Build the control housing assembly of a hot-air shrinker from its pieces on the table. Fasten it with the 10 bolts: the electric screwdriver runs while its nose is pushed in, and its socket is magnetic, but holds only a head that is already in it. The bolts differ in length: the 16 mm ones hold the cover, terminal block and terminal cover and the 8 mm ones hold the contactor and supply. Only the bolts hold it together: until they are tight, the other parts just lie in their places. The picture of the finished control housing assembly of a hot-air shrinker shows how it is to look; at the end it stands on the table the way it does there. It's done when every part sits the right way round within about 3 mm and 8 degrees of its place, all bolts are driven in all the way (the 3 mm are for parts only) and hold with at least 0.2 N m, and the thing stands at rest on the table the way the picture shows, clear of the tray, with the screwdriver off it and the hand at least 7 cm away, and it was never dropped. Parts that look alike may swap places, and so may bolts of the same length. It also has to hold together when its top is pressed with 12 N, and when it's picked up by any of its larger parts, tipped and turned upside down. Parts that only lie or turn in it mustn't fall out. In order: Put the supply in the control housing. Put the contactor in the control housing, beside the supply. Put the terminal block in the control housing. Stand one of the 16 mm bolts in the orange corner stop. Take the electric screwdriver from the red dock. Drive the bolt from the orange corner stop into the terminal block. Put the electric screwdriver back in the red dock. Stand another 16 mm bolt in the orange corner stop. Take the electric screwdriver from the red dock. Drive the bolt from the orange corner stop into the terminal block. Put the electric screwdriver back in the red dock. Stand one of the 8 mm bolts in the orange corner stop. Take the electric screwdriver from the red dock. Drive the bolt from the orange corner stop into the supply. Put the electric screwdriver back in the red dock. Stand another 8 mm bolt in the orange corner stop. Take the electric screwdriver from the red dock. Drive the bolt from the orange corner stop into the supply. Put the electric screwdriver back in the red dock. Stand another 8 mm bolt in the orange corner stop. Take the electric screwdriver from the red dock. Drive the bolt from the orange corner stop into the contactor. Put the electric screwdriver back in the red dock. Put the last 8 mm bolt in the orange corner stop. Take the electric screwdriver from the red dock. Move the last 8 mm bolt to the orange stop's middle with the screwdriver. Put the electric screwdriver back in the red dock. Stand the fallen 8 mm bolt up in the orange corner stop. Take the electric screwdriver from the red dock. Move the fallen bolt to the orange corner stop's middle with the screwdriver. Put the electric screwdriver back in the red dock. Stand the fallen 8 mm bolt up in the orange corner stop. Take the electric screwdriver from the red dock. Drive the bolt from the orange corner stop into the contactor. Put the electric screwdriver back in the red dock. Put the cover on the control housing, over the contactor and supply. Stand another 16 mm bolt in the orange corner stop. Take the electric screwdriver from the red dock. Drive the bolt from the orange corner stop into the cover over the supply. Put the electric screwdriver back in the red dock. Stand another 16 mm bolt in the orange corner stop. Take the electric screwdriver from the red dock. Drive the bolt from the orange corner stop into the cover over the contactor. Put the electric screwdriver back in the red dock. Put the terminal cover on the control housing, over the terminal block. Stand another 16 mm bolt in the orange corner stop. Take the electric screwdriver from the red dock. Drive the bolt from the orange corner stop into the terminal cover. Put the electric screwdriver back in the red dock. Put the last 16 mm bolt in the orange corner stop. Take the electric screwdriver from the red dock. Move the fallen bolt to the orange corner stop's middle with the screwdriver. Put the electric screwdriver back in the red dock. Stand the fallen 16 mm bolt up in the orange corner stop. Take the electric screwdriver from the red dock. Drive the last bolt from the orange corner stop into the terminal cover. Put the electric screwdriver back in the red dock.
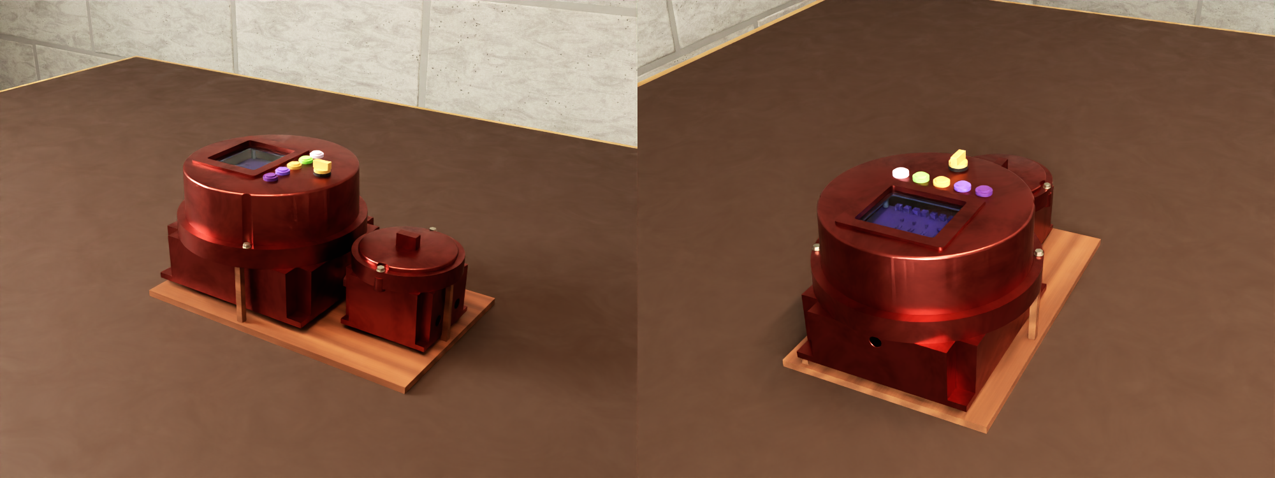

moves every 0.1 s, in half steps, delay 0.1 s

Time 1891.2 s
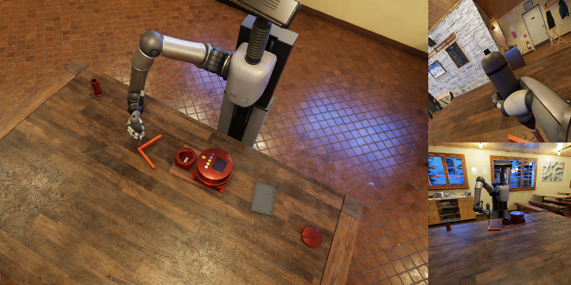C558 R451743403570518431430499429000t514542600i518549604m503547604r490546602e462668453

hold
hold
hold
hold
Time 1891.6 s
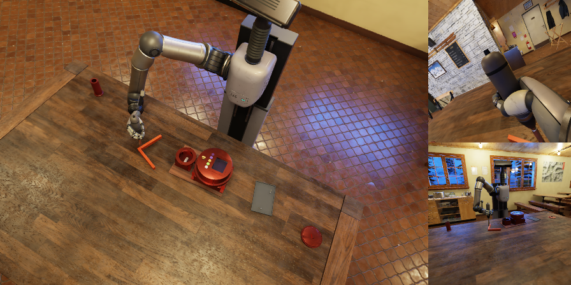C558 R451743403570518431430499429000t514542600i517549605m503547604r490545601e462668453

hold
hold
hold
hold
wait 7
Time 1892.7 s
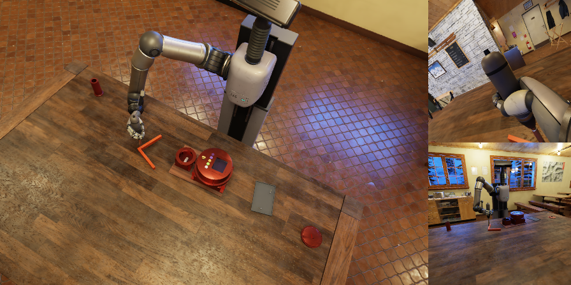C558 R451743403570518431430499429000t514542600i517549605m503547604r490545601e462668453

hold
hold
hold
hold
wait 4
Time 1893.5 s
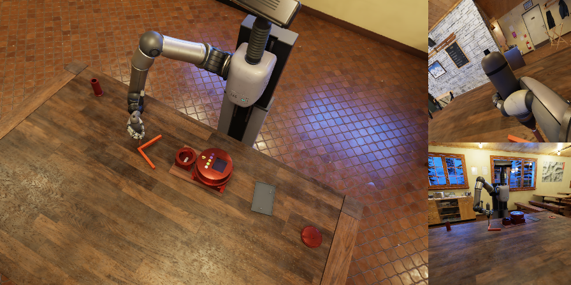C558 R451743403570518431430499429000t514542600i517549605m503547604r490545601e462668453

hold
hold
hold
hold
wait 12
